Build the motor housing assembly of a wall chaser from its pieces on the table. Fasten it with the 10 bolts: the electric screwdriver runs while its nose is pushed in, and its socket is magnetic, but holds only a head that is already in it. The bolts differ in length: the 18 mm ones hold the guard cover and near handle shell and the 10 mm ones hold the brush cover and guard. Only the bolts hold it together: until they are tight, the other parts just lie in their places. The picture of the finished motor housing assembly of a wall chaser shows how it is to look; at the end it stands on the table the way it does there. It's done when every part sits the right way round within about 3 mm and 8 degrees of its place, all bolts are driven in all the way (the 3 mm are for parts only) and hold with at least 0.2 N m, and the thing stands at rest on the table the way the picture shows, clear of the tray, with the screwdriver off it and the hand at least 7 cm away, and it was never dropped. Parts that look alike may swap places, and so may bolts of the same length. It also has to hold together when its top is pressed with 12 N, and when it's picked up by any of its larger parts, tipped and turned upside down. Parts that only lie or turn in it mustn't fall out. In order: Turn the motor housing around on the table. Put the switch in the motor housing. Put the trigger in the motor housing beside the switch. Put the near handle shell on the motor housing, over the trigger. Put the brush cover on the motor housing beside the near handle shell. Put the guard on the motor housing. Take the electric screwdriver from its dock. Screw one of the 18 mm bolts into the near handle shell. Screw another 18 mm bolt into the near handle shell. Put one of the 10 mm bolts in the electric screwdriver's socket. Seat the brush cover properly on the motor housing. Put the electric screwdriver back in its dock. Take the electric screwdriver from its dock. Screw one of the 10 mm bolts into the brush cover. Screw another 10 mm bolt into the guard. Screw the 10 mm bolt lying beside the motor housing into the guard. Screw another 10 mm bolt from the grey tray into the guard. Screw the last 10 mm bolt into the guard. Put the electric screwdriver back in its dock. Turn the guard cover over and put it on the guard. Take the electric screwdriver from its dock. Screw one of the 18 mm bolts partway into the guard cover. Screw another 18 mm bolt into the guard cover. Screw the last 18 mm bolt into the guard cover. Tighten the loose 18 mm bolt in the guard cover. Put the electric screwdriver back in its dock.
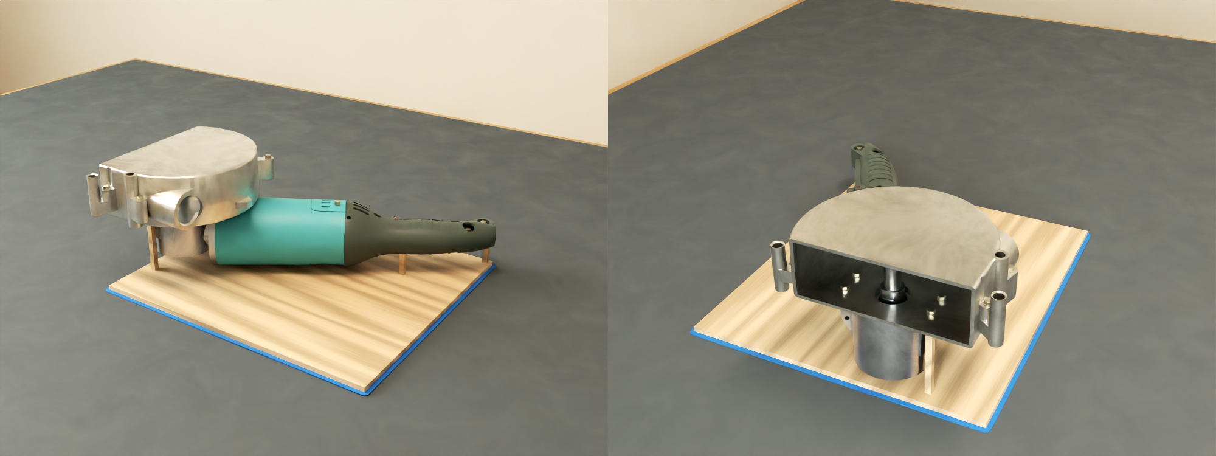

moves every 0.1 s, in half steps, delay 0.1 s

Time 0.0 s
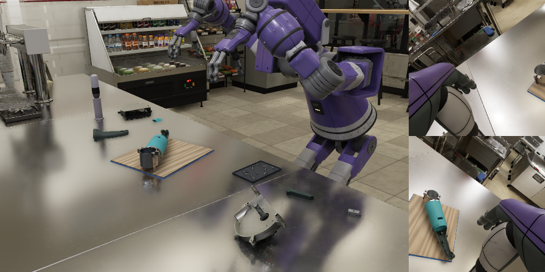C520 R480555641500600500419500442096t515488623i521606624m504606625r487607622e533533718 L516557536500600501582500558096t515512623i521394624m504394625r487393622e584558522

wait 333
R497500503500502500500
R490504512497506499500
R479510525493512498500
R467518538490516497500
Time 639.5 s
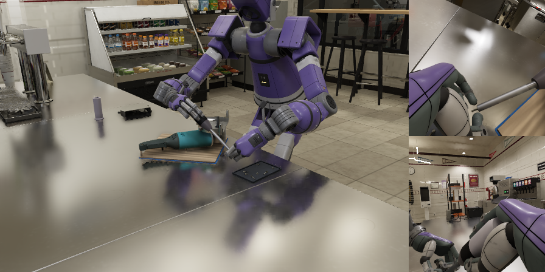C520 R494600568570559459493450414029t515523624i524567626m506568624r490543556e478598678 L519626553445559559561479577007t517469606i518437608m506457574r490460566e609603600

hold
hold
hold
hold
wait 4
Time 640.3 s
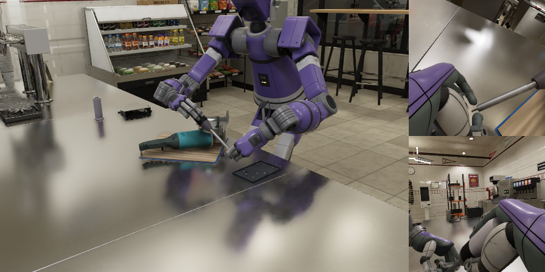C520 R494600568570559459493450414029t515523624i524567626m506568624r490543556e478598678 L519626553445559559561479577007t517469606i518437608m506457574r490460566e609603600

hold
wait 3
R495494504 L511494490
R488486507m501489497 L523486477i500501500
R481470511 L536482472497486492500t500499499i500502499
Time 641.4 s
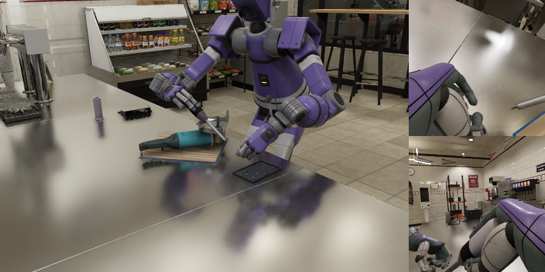C520 R490590570569559459492450414029t514523624i524567626m507569625r490543556e473594680 L528624547441567546542477588005t517468606i518438608m506457574r490460566e618601600

R478434538517502528500 L524506502491448476500
R469454556525502538500 L523508504490446474500
R468476563529502545500t504530490 L523508504490446474500
R468490563529502545500 L522508501491448476500
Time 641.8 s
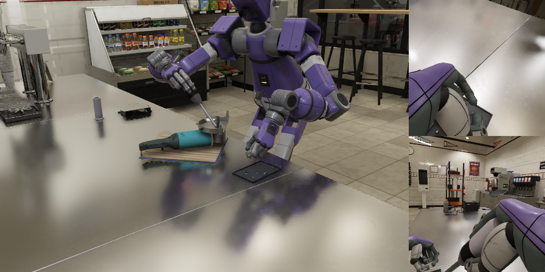C520 R486577578557575466500459409029t514524624i524567626m506569625r490543556e463582683 L534626546443580518501479598005t517468606i518438608m506457574r490460566e622603603

R467492561530502547500 L519510499490448474500
R467494561529502545500e472438521 L519510499490448474500
R468494563529502545500 L520508501492446473500
R475504554524502536500 L518508502492448473500
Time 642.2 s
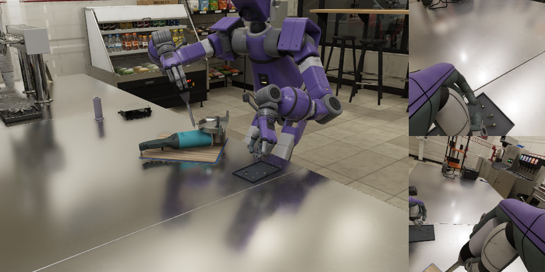C520 R477577594522597487509485402029t514524624i524567626m506569625r490543556e454566690 L540628545460591489455491589005t517468606i518438608m506457574r490460566e611607604

R485518535517502524500 L515512501493452475500
R492524518509500514500 L511526500495464481500
R498522505 L507538502498480488500
R500514500501498502500 L503530503
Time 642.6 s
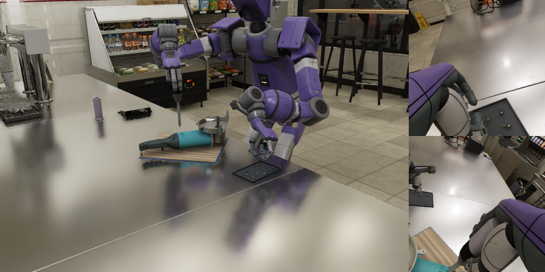C520 R473580601506600497509496400029t514524624i524567626m506569625r490543556e453565692 L543631544478594476431503573005t517468606i518438608m506457574r490460566e602608605

R501506497t505530490 L501514502
R501502497
Rt504530490
hold
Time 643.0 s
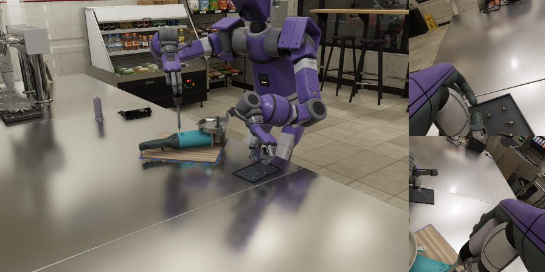C520 R473583601506600497510497401029t516524624i524567626m506569625r490543556e453566692 L544635545481595475429504570005t517468606i518438608m506457574r490460566e601609606

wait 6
Rt503530490
Rm500488495
hold
hold
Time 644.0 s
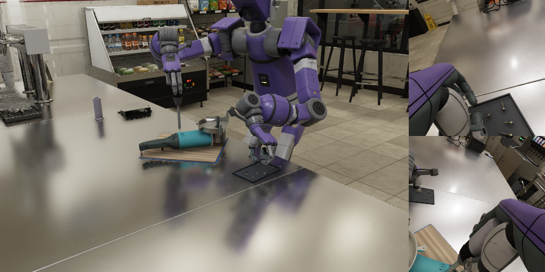C520 R473583601506600497510497401029t516524624i524567626m506569625r490543556e453566692 L544635545481595475429504570005t517468606i518438608m506457574r490460566e601609606

hold
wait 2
Rt502530490
hold
hold
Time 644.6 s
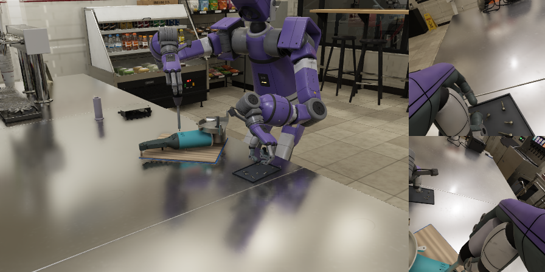C520 R473583601506600497510497401029t515524624i524567626m506569625r490543556e453566692 L544635545481595475429504570005t517468606i518438608m506457574r490460566e601609606

Rt503530490
hold
hold
hold
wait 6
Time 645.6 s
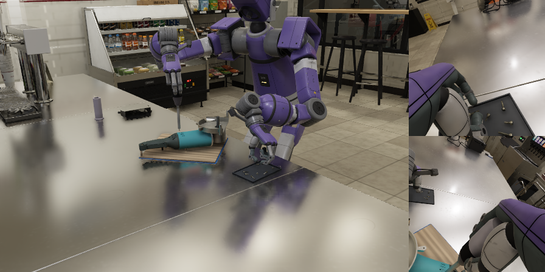C520 R473583601506600497510497401029t515524624i524567626m506569625r490543556e453566692 L544635545481595475429504570005t517468606i518438608m506457574r490460566e601609606

hold
hold
hold
hold
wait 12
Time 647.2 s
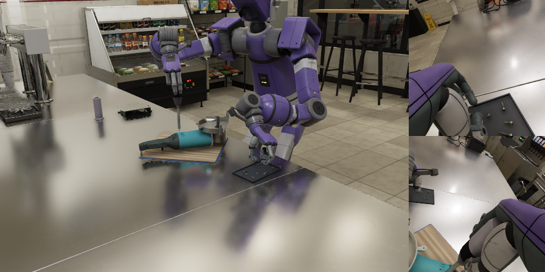C520 R473583601506600497510497401029t515524624i524567626m506569625r490543556e453566692 L544635545481595475429504570005t517468606i518438608m506457574r490460566e601609606

hold
hold
hold
hold
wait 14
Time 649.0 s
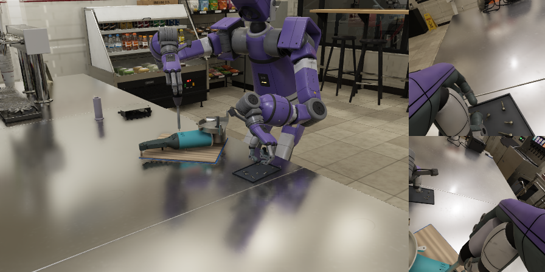C520 R473583601506600497510497401029t515524624i524567626m506569625r490543556e453566692 L544635545481595475429504570005t517468606i518438608m506457574r490460566e601609606

hold
hold
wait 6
Rt504530490
hold
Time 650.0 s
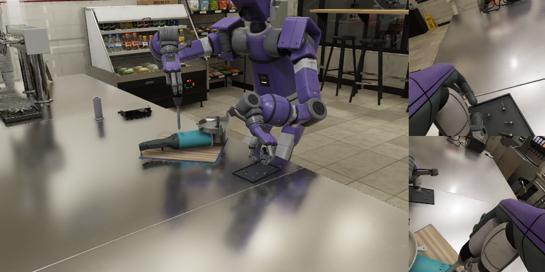C520 R473583601506600497510497401029t515524624i524567626m506569625r490543556e453566692 L544635545481595475429504570005t517468606i518438608m506457574r490460566e601609606

hold
Rt503530490
R499498498
R497502499
